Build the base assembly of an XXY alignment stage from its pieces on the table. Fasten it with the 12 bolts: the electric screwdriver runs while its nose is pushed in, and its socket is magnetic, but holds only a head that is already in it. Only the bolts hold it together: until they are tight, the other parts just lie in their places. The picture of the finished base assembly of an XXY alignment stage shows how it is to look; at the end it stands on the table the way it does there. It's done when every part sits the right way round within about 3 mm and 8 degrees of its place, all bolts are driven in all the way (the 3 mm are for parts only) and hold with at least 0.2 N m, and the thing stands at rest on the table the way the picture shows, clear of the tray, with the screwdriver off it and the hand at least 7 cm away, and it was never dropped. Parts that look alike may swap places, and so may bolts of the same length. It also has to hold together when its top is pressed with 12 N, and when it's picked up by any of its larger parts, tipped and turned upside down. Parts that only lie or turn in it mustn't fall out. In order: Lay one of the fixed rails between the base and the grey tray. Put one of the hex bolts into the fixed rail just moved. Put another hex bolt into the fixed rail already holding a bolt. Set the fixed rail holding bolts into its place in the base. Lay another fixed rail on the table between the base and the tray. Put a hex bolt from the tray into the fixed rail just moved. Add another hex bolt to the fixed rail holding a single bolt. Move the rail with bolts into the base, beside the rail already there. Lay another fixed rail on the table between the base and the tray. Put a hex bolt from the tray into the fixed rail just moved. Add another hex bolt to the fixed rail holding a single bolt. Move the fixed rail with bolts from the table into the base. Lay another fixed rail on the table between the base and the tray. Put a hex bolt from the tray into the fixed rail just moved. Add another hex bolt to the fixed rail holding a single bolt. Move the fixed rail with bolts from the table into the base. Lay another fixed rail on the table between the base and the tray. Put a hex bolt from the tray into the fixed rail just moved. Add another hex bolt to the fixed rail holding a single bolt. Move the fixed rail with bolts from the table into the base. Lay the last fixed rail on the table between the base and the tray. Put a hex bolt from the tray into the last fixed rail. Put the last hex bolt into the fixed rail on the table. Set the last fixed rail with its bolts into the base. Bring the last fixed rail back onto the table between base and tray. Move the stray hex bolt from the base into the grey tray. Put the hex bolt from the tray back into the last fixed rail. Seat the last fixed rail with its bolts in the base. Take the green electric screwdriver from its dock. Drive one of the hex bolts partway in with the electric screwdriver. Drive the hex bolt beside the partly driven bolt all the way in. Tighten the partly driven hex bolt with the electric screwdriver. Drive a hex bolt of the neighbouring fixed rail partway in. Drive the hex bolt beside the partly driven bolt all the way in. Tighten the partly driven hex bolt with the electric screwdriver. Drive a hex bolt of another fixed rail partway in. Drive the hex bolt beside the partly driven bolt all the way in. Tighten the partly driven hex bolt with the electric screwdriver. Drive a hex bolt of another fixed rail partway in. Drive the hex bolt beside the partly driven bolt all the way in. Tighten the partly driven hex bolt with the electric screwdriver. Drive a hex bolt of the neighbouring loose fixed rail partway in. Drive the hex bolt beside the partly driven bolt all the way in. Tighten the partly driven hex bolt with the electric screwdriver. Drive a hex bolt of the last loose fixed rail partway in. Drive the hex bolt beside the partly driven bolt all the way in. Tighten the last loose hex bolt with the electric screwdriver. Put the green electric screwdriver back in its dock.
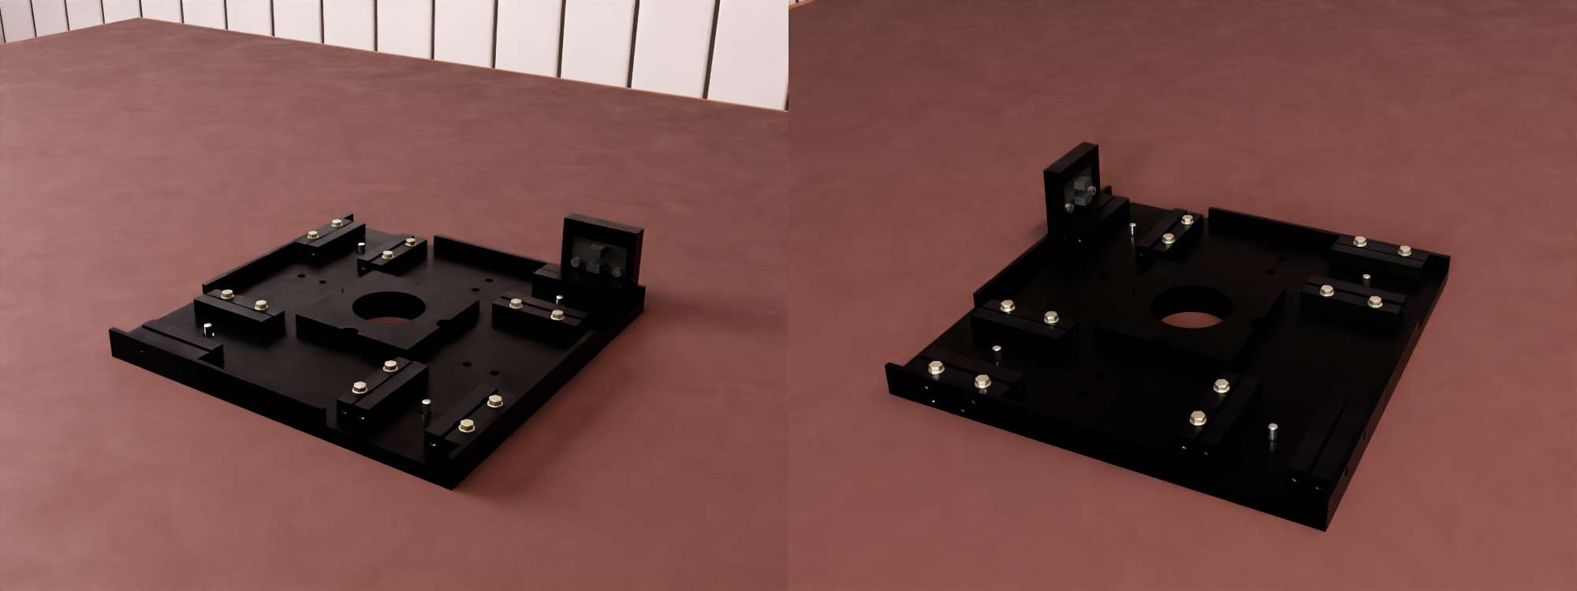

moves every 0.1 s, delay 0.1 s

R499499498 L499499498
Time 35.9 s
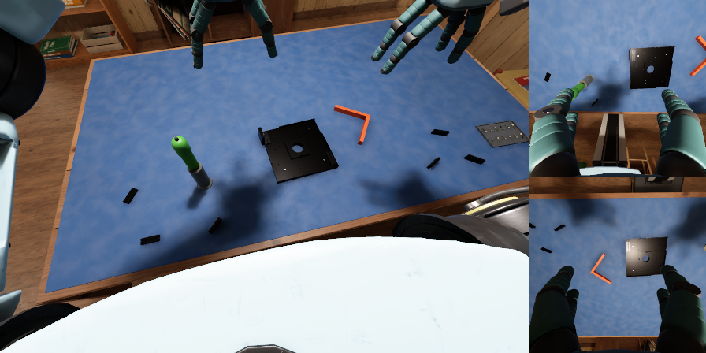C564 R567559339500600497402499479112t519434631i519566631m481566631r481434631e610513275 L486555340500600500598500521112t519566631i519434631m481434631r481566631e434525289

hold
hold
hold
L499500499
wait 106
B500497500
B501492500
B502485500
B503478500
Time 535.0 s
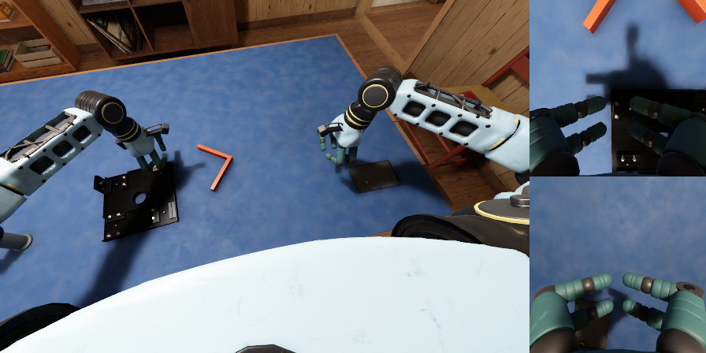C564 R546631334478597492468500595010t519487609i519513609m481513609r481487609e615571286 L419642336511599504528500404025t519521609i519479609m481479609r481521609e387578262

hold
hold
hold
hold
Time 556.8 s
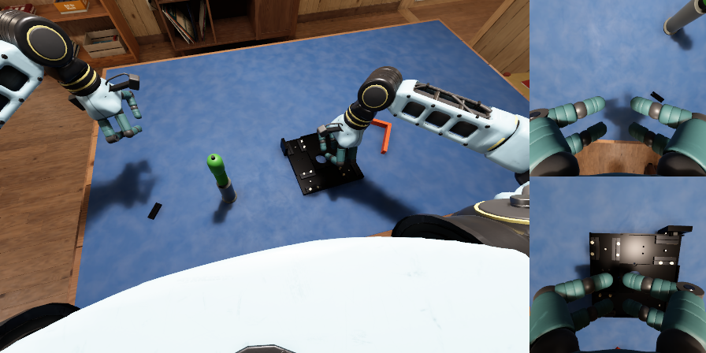C564 R543628328478597493469500595010t519487609i519513609m481513609r481487609e612568280 L416603331512599503528500404027t519521609i519479609m481479609r481521609e382562259

hold
hold
hold
hold
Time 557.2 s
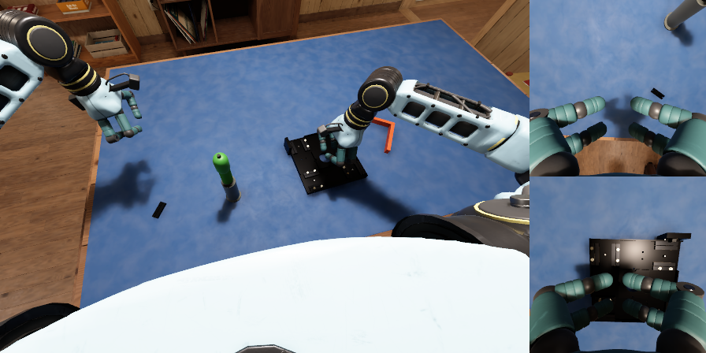C564 R545627332478597492468500595010t519487609i519513609m481513609r481487609e614566284 L419602334511599503528500404027t519521609i519479609m481479609r481521609e384561262

hold
hold
hold
hold
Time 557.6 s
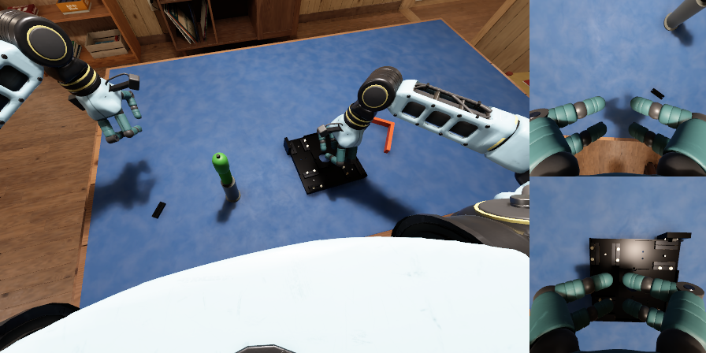C564 R545627332478597493468500595010t519487609i519513609m481513609r481487609e614566284 L418602334511599503528500404027t519521609i519479609m481479609r481521609e383561262

hold
hold
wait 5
L500501497500503500500
L501504496500506500500
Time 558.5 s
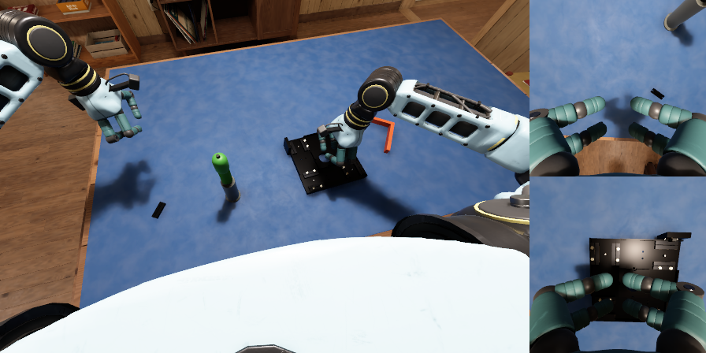C564 R544627332478597493468500595010t519487609i519513609m481513609r481487609e614566284 L418602334511599503528500404027t519521609i519479609m481479609r481521609e383561262

L501509491500514500500
L501514487500522500500
L501519482500531500500
L502524479500537500500
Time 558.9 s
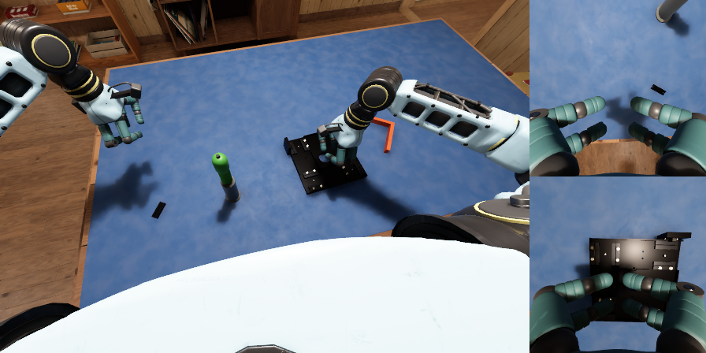C564 R544627332478597493468500595010t519487609i519513609m481513609r481487609e614566284 L418605331512599501509500400027t519521609i519479609m481479609r481521609e382562260

L502526476500542500500
L502528475500544500500
L501528474500545500500
L501528473500546500500
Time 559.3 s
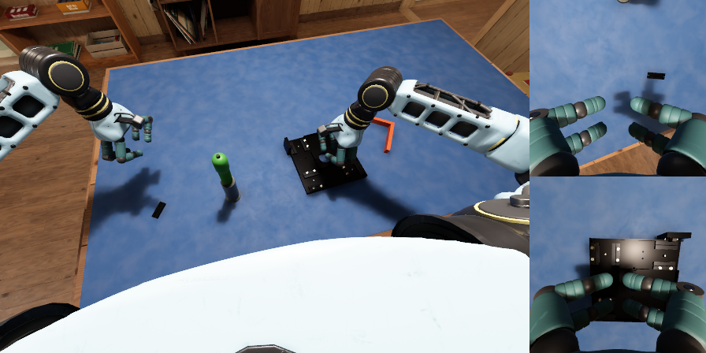C564 R544627332478597492468500595010t519487609i519513609m481513609r481487609e614566284 L419613325511599497469500405027t519521609i519479609m481479609r481521609e381564257

L500528473500546500500
L501528474500546500500
L501528475499546500500e497503491
L502528475499546500500
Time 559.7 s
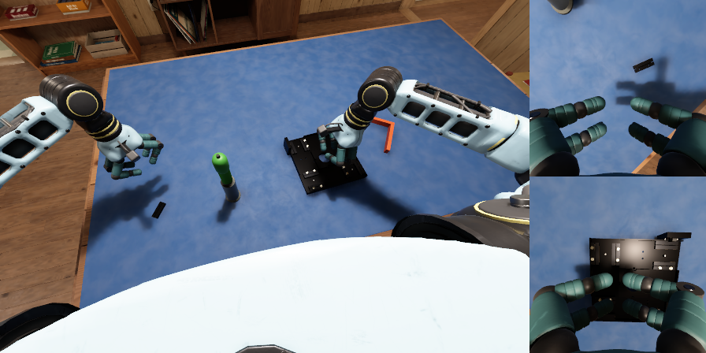C564 R544627332478597493468500595010t519487609i519513609m481513609r481487609e614566284 L419623316507599492424500435027t519521609i519479609m481479609r481521609e379566252

L501528475499546500500
L501528475500545500500
L502527474500545500500
L502527474500545500500
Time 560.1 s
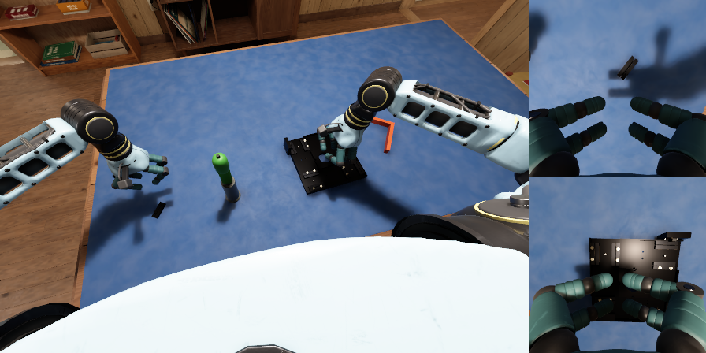C564 R544627332478597493468500595010t519487609i519513609m481513609r481487609e614567284 L419632308502599489402500479027t519521609i519479609m481479609r481521609e379567250

L501525475500542500500
L501523478500538500500
L501518483500530500500
L501513488500522500500
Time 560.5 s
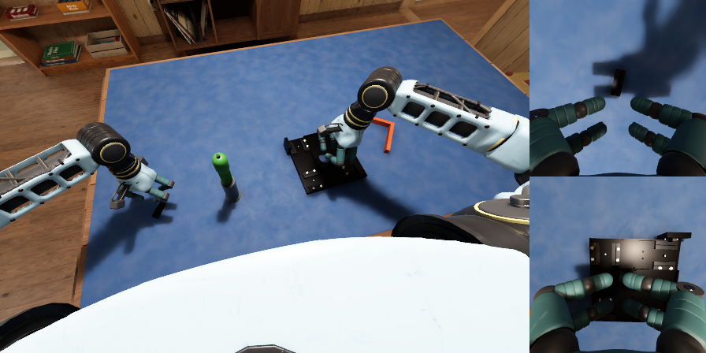C564 R544627332478597493468500595010t519487609i519513609m481513609r481487609e614567284 L419639301497599489402500521027t519521609i519479609m481479609r481521609e378569247

L501508493500513500500
hold
hold
hold
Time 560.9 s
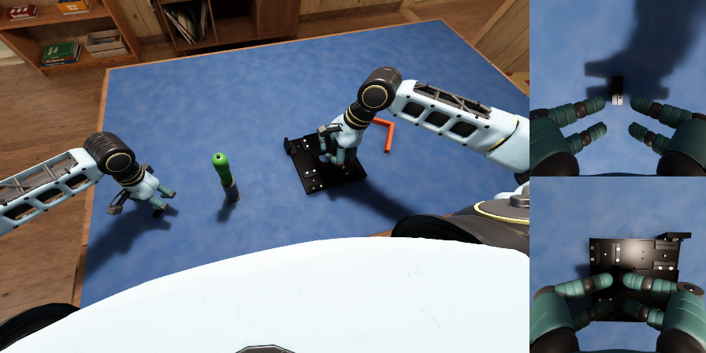C564 R544627332478597493468500595010t519487609i519513609m481513609r481487609e614567284 L419641300496599489405500532027t519521609i519479609m481479609r481521609e378569246

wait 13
L500501497
L499503494
L497506489
L496510483
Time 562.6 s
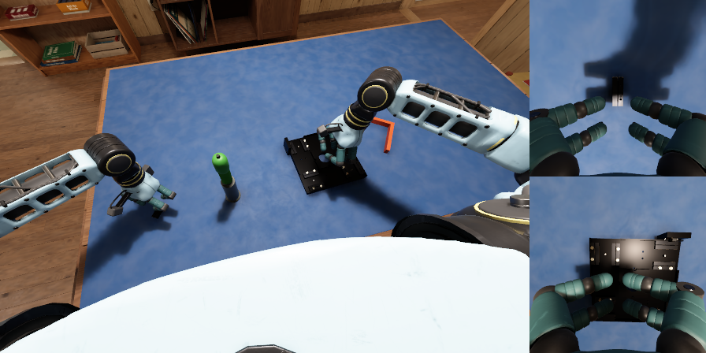C564 R544627332478597493468500595010t519487609i519513609m481513609r481487609e614567284 L419642299496599489405500532027t519521609i519479609m481479609r481521609e378569245

L495514479
L494517479
L495517483
L496517489499500500500
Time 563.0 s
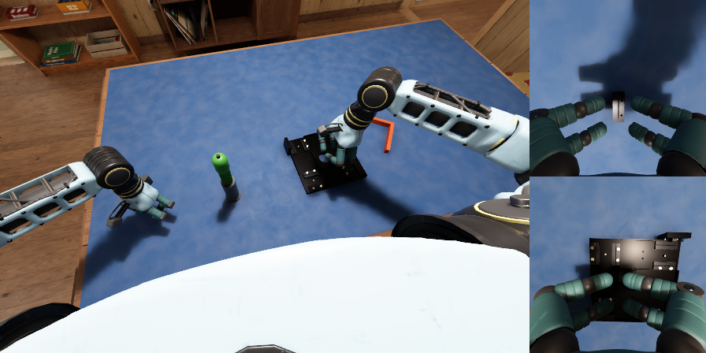C564 R544627332478597493468500595010t519487609i519513609m481513609r481487609e614567284 L418646293496599489405499532027t519521609i519479609m481479609r481521609e377569242

L498514494
L499512497
L500509498
L500506498
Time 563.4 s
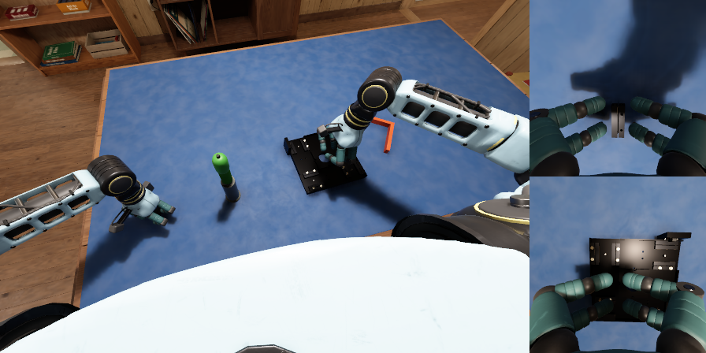C564 R544627332478597493468500595010t519487609i519513609m481513609r481487609e614567284 L417651291496599488405500532027t519521609i519479609m481479609r481521609e377570241

L500504499
hold
hold
hold
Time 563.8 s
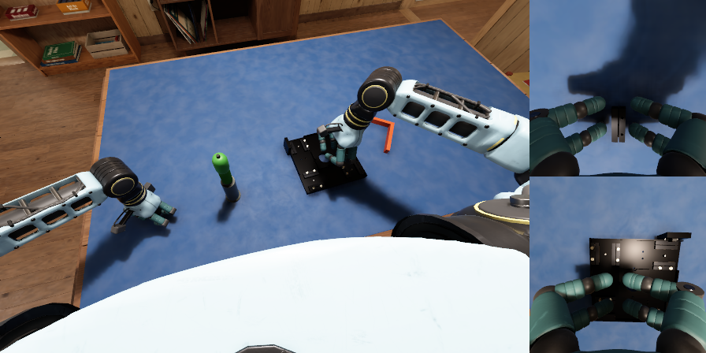C564 R544627332478597493468500595010t519487609i519513609m481513609r481487609e614567284 L417652291496599489405500532027t519521609i519479609m481479609r481521609e377570241

Lt500496500i500504500m500505500r500496500
hold
Lt500495500i500505500m500505500r500495500
Lt500496500i500504500m500505500r500496500
Lt500496500i500504500m500505500r500496500
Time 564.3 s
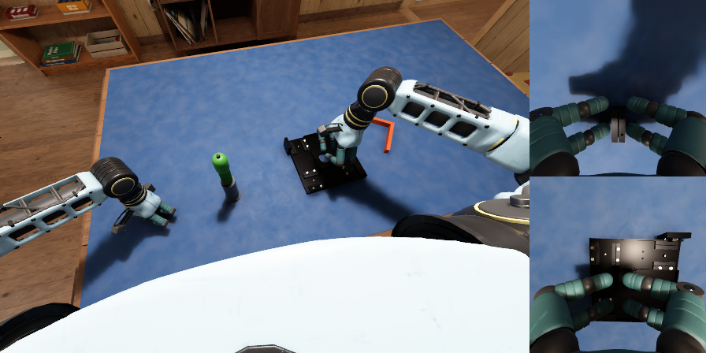C564 R544627332478597493468500595010t519487609i519513609m481513609r481487609e614567284 L417652291496599489405500532017t519516609i519484609m481484609r481516609e377570241

Lt500496500i500504500m500505500r500496500
Lt500496500i500504500m500505500r500496500
Lt500496500i500504500m500499500r500501500
Lt500496501i500504501m500499500
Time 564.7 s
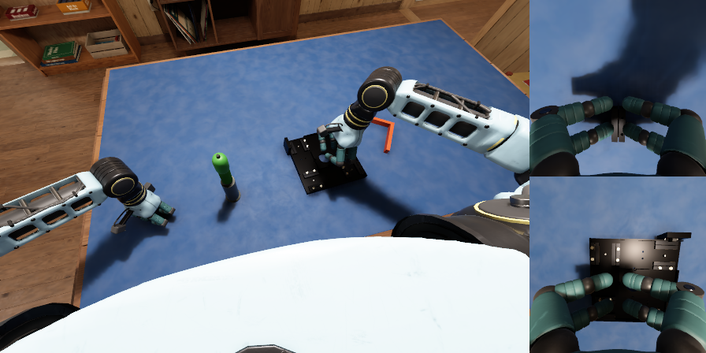C564 R544627332478597493468500595010t519487609i519513609m481513609r481487609e613567284 L417652291496599489405500532007t519511609i519488608m481488609r481514609e377570241

Lt500496501i500504501
Lt500495500i500505500
Lt500495500i500505500
Lt500499499i500501499m500502499r500499500
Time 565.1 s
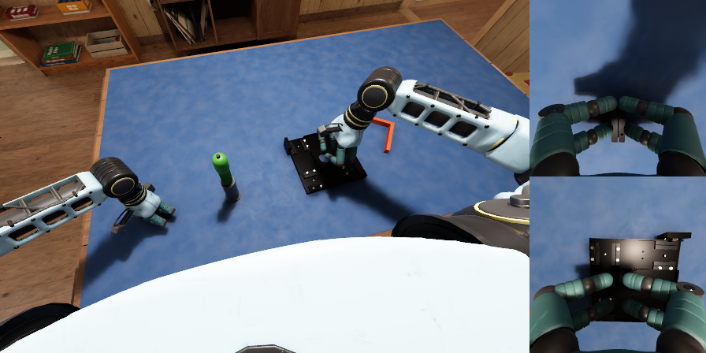C564 R544627332478597493468500595010t519487609i519513609m481513609r481487609e613567284 L417652291496599489405500532000t519506610i519493610m481487609r481515609e377570241

Lt500499498i500503497m500505497r500496498
hold
Lt500497498i500504497m500505498r500495498
hold
Li500504498
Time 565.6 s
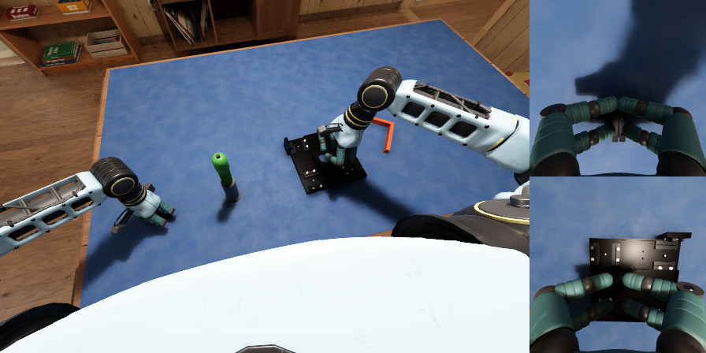C564 R544627332478597493468500595010t519487609i519513609m481513609r481487609e613567284 L417652292496599489405500532000t519506608i519493608m481489608r481513608e377570241

Lm500505498r500495498
Lt500497498i500505497m500505497r500494497
Li500506496m500506496
Lt500496497m500507496r500493496
Li500507495m500507495
Lm500508495r500492495
Lt500495497r500491495
Lt500495496i500508494m500509494r500491494
Lm500510494r500490494
Lt500494496i500509493m500510493r500490493
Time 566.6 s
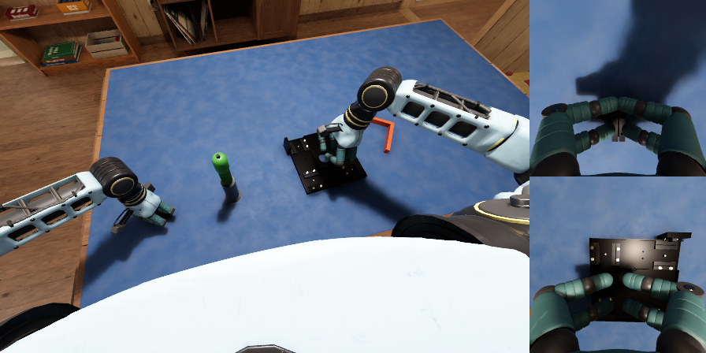C564 R544627332478597493468500595010t519487609i519513609m481513609r481487609e613567284 L417652292496599489405500532000t519505608i519494608m481489608r481513608e377570241

Lm500511492r500489492
Lt500494495i500510492
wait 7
L500500499
hold
L500497499
L500494499
L500489500
L500484500
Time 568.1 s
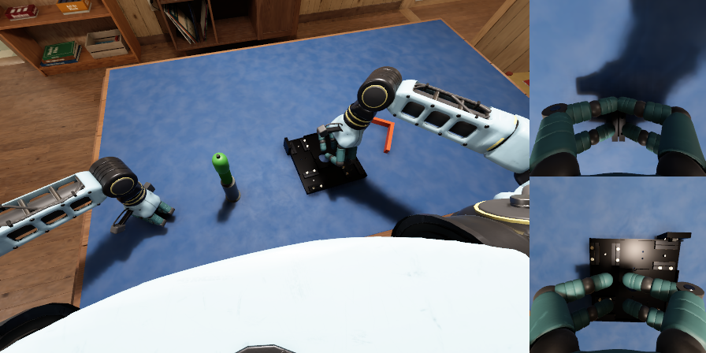C564 R544627332478597492468500595010t519487609i519513609m481513609r481487609e614567284 L417651291496599489405500532000t519505608i519494608m481489608r481513608e377570240

L499479505
L497476510
L495473520e500491511
L493472529
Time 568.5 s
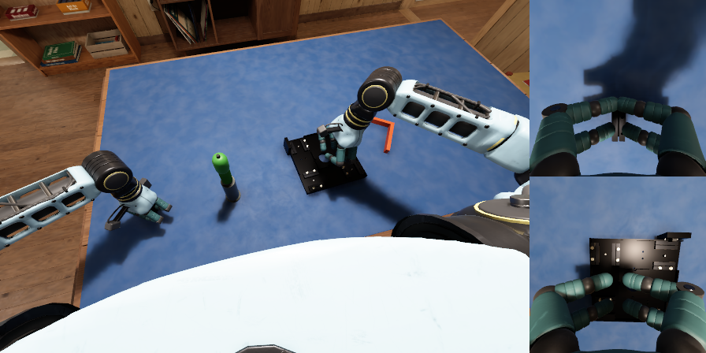C564 R544627332478597493468500595010t519487609i519513609m481513609r481487609e614567284 L416645293496599489405500532000t519505608i519494608m481489608r481513608e376568241

L492470536
L491470540
L490469543
L489468544
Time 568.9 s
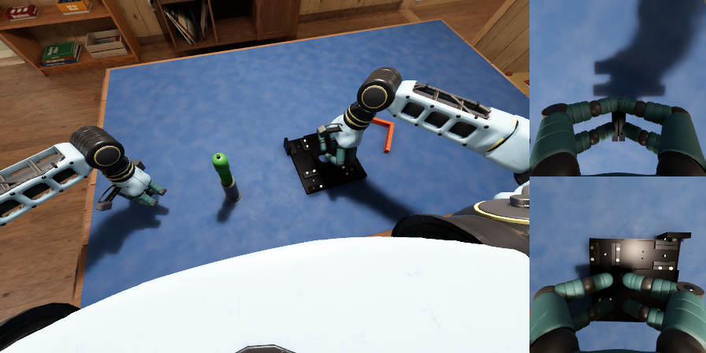C564 R544627332478597493468500595010t519487609i519513609m481513609r481487609e614567284 L414636304496599488405500532000t519505608i519494608m481489608r481513608e378566248

L489467545
L488466545
L489467546
L489468545
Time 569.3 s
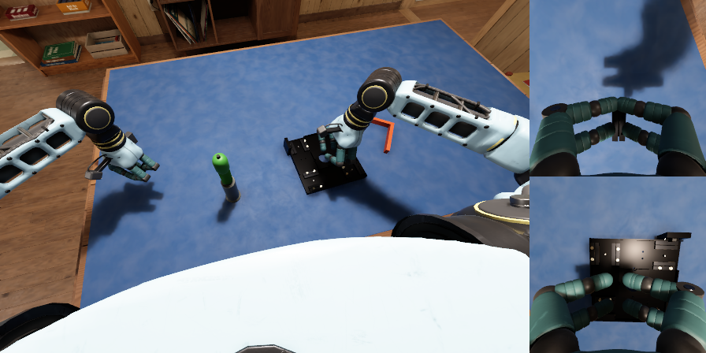C564 R544627332478597493468500595010t519487609i519513609m481513609r481487609e614567284 L411628317496599488405500532000t519505608i519494608m481490608r481513608e380566255

L490471543
L491475539
L492480532
L494485524
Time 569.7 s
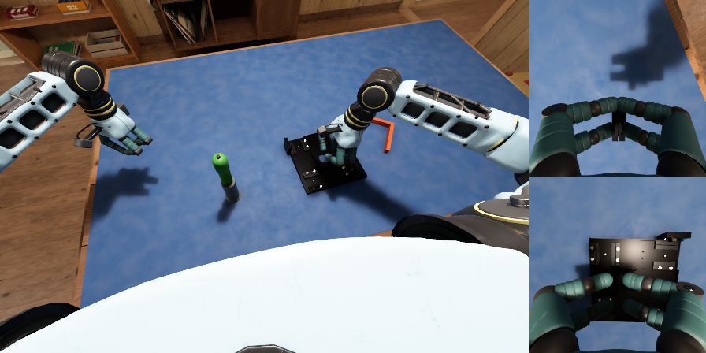C564 R544627332478597493468500595010t519487609i519513609m481513609r481487609e614567284 L407618332496599488405501532000t519505608i519494608m481490608r481513608e387563267

L496489515
L498494508
hold
hold
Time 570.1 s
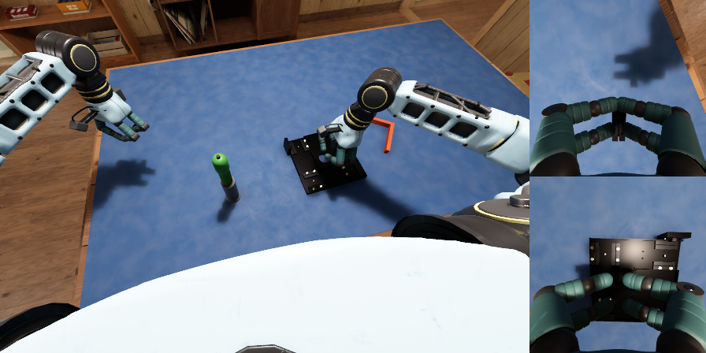C564 R544627332478597493468500595010t519487609i519513609m481513609r481487609e614567284 L406615337496599488405500532000t519505608i519494608m481490608r481513608e389562269

hold
hold
hold
B500498500
B500494500
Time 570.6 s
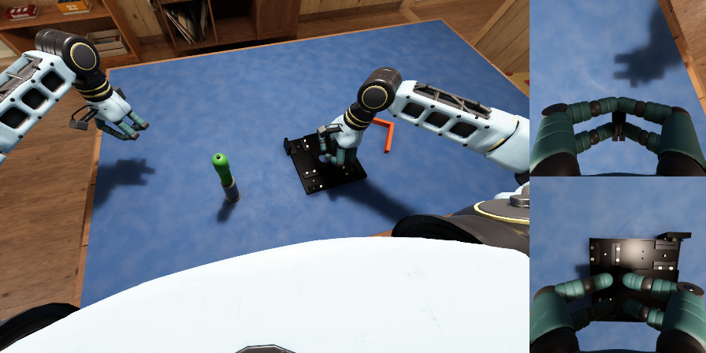C564 R545627332478597493468500595010t519487609i519513609m481513609r481487609e614567284 L406615337496599488405500532000t519505608i519494608m481490608r481513608e389562270

B500488500
B501480500
B501473500
B501467500
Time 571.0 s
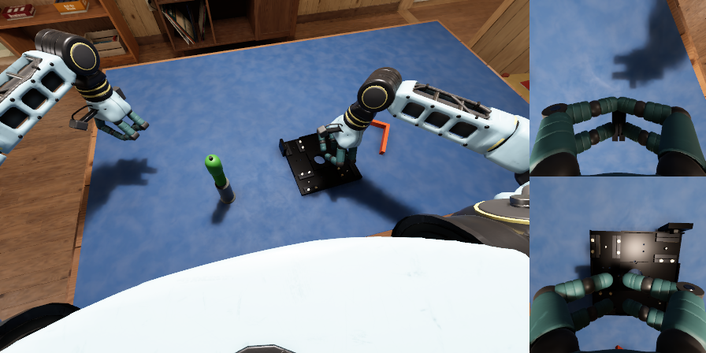C563 R548627332478597492467500595010t519487609i519513609m481513609r481487609e619567285 L410615337496599489405500531000t519505608i519494608m481490608r481513608e394562269

B500461500
B501455500
B501450500
B501445500
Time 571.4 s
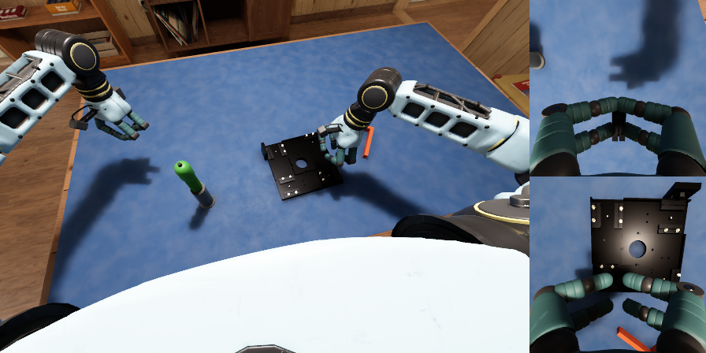C564 R550622332478597493468500595010t519487609i519513609m481513609r481487609e620562285 L411610337496599489405500531000t519505608i519494608m481490608r481513608e395557270

B501441501
B501437501
B501434500
B501432500
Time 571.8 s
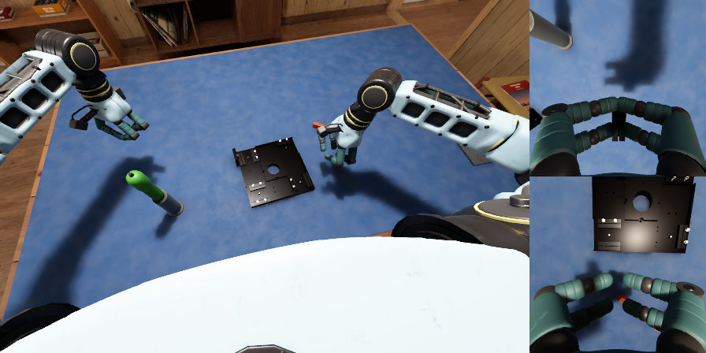C564 R557625332478597493469500595010t519487609i519513609m481513609r481487609e626565284 L418613338496599489405500532000t519505608i519494608m481490608r481513608e402560270

B501430500
B501429500
B502429500
B502429500
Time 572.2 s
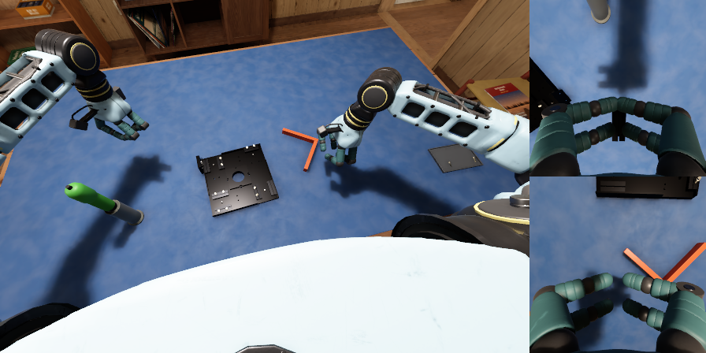C564 R552627332478597492467500594010t519487609i519513609m481513609r481487609e622566285 L413614336496599488405500531000t519505608i519494608m481490608r481513608e398561268

B501430500
B501432501
B501434501
B501437500
